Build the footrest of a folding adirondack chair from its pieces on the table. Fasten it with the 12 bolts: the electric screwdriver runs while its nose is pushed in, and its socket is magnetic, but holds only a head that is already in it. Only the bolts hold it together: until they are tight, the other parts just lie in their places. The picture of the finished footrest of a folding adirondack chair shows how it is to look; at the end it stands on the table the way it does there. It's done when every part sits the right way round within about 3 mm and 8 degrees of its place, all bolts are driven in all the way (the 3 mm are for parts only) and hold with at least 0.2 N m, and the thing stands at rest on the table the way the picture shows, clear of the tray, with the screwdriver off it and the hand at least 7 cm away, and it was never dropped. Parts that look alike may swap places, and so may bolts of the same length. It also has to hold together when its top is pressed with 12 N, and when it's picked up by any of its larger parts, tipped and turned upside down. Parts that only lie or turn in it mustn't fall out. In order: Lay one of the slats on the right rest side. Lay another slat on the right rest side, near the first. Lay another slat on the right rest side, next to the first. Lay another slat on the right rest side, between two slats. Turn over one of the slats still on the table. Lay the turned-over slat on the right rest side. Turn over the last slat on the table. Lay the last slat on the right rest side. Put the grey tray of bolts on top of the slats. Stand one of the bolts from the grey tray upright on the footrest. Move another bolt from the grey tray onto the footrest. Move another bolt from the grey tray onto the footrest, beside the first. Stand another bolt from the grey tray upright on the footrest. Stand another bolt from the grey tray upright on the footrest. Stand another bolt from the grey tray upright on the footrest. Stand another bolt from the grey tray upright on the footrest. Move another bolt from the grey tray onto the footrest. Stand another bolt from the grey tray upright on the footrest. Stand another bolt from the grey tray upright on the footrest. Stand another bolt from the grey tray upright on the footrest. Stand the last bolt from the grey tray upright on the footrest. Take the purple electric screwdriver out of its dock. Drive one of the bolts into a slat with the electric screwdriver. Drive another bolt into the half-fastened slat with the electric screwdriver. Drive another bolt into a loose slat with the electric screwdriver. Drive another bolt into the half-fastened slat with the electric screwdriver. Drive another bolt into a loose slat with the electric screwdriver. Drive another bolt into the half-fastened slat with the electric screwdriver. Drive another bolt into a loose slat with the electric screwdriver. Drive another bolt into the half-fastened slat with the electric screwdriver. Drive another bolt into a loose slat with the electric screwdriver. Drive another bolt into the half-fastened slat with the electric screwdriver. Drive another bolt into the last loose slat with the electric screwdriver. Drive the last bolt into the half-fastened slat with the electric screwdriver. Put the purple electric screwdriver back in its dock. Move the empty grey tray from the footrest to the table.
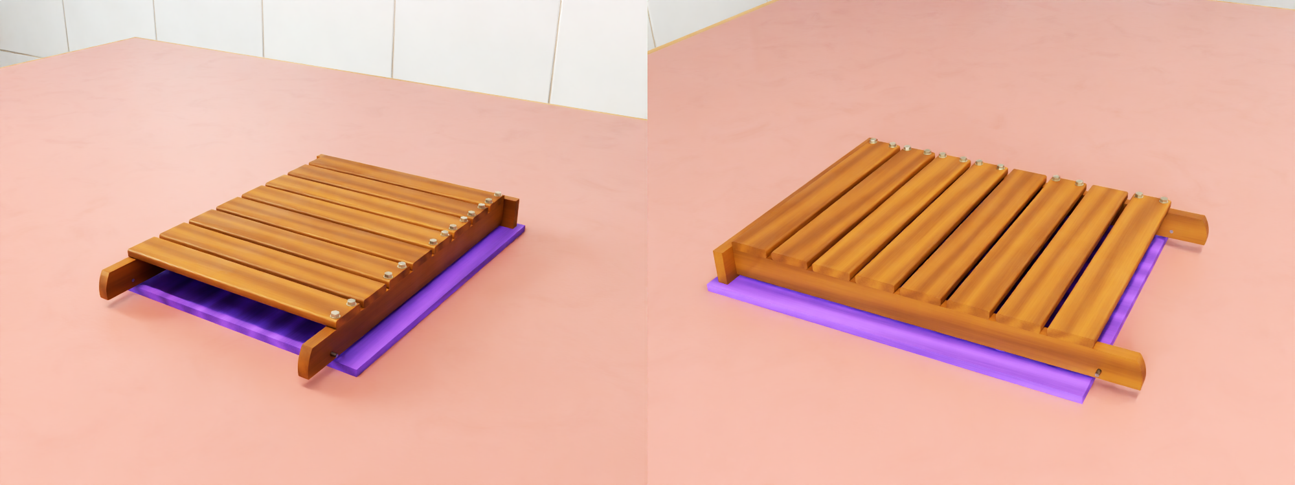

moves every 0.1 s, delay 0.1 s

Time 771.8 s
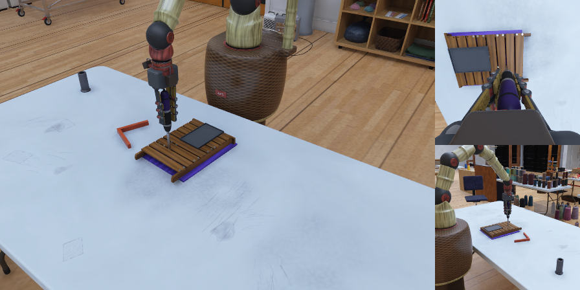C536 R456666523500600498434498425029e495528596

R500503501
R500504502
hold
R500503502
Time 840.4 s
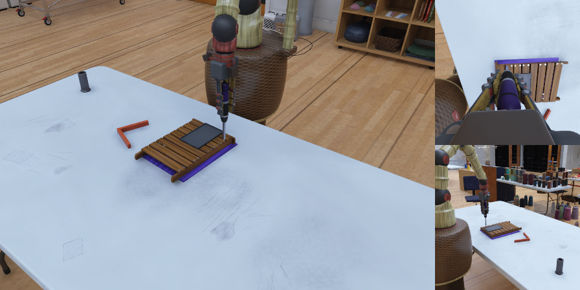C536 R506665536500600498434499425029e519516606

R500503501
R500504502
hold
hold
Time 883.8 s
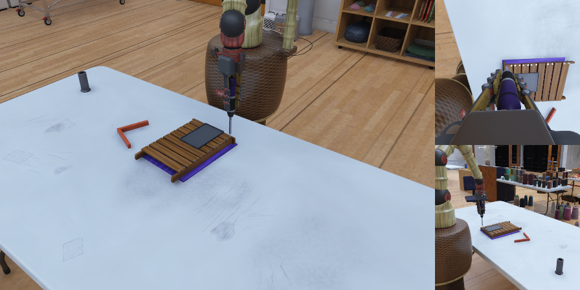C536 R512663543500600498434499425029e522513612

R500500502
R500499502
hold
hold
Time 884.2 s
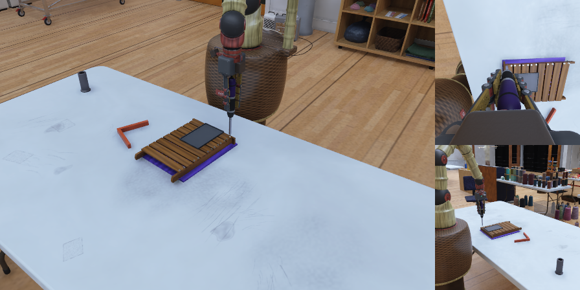C536 R512663543500600498434498425029e522513611

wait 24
R500499502
R500498502
hold
R500497502
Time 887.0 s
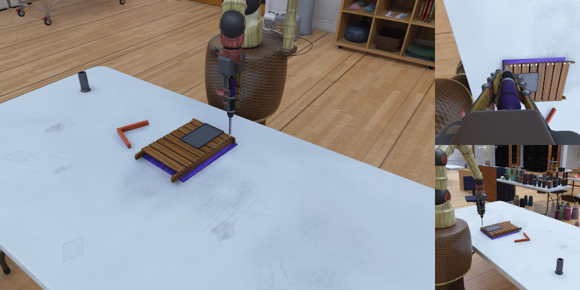C536 R512664543500600498434499425029e522513611

R500497502
R500498502
hold
hold
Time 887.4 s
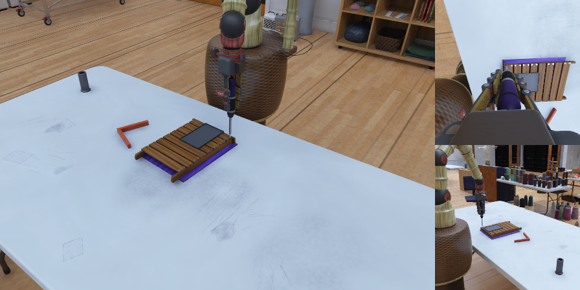C536 R512664543500600498434498425029e522513612

R499499501
hold
R500499502
hold
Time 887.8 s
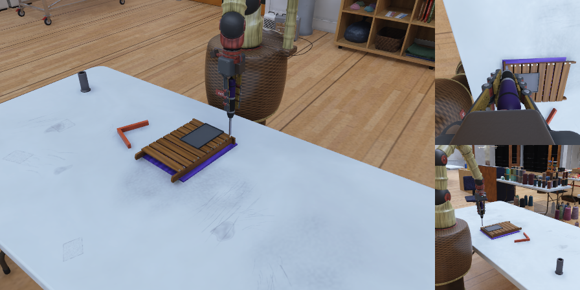C536 R511664543500600498434499425029e522513611

R500499502
hold
hold
hold
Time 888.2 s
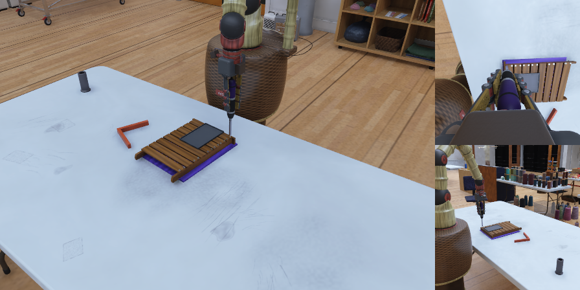C536 R512665543500600498434498425029e522514611

hold
hold
hold
hold
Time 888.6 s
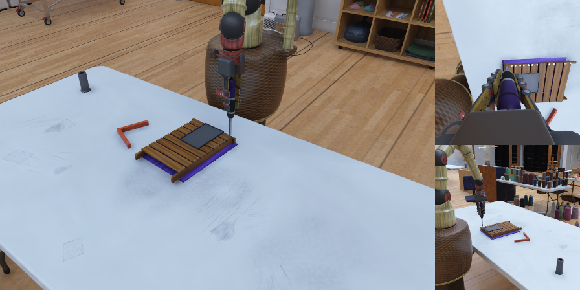C536 R512665543500600498434498425029e522514611

hold
hold
hold
hold
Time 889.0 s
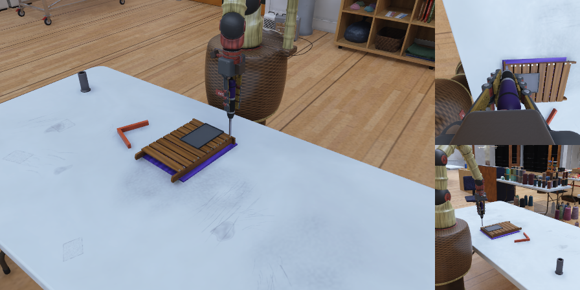C536 R512665543500600498434498425029e522514611

hold
hold
hold
hold
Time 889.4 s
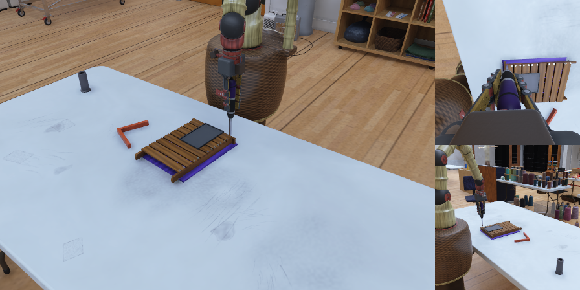C536 R512665543500600498434498425029e522514611

hold
hold
hold
hold
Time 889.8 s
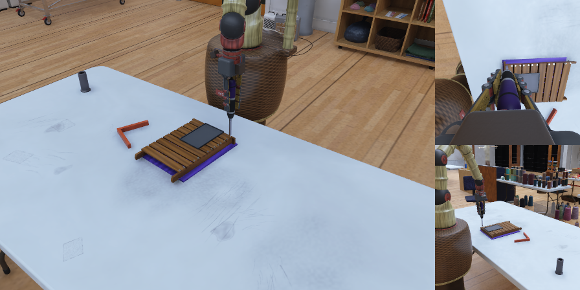C536 R512665543500600498434498425029e522514611

hold
hold
hold
R500499501
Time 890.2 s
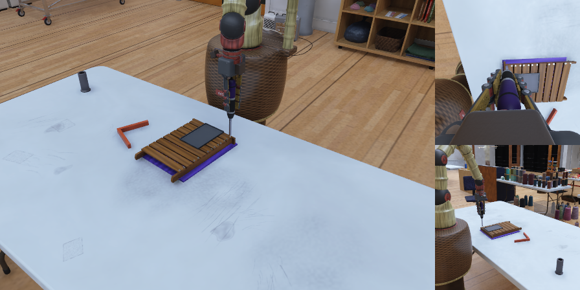C536 R512665543500600498434498425029e522514611

R500502501
R500504501
R500504502
R500504502
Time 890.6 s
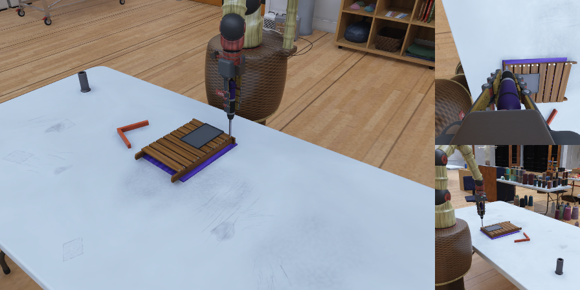C536 R512666543500600498434499425029e522514610

hold
hold
R500503502
hold
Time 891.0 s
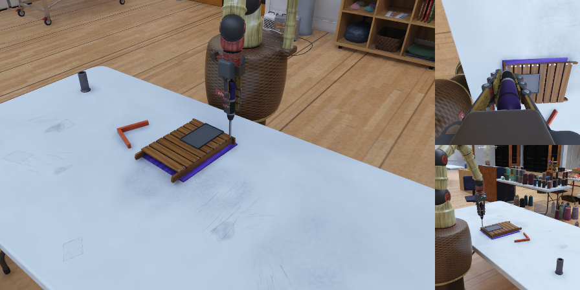C536 R512666543500600498434499425029e522515609

hold
R500503502
hold
hold
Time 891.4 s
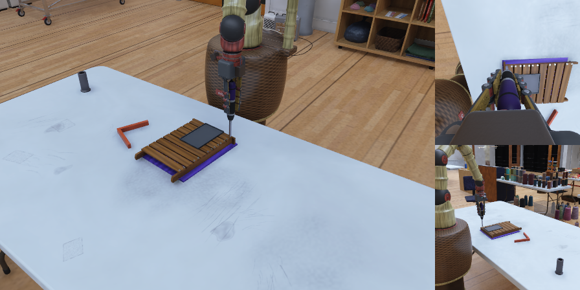C536 R512667543500600498434499425029e522515609

hold
hold
R500503502
hold
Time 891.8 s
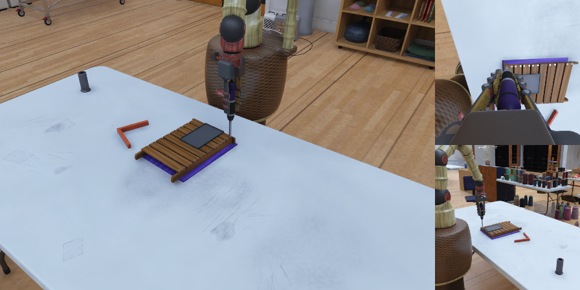C536 R512667543500600498434499425029e522515609

hold
hold
R500503502
hold
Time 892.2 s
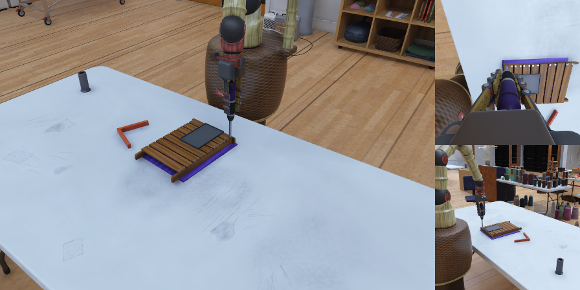C536 R512667543500600499434499425029e522515609

hold
hold
hold
hold
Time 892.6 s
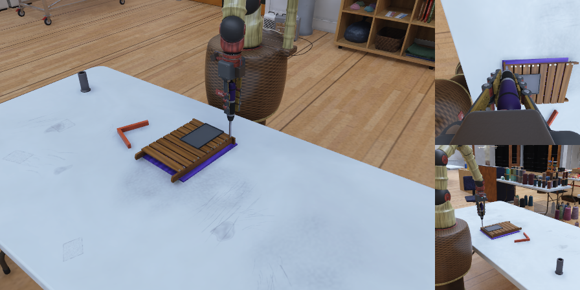C536 R512667543500600499434499425029e522515608

R500503502
hold
hold
hold
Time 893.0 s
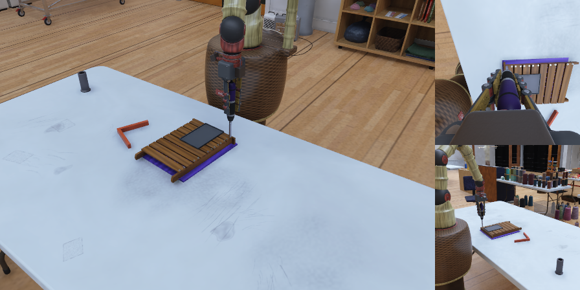C536 R512668543500600499434499425029e522515608

hold
hold
R500503502
hold
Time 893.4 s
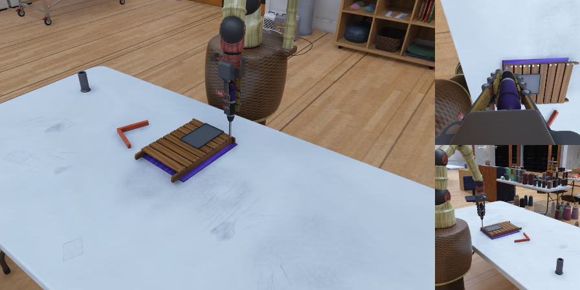C536 R512668543500600499434499425029e522515608

hold
hold
hold
hold
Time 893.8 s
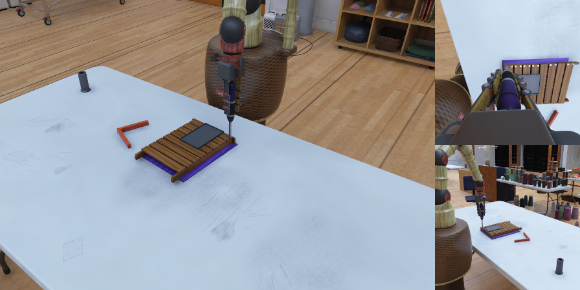C536 R512668543500600499434499425029e522515608

hold
R500503502
hold
hold
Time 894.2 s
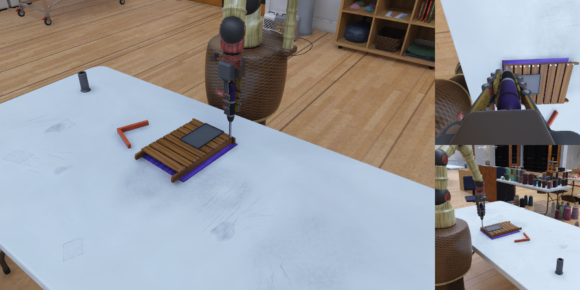C536 R512668543500600498435499424029e522516608

R500503502500501500500
hold
hold
hold
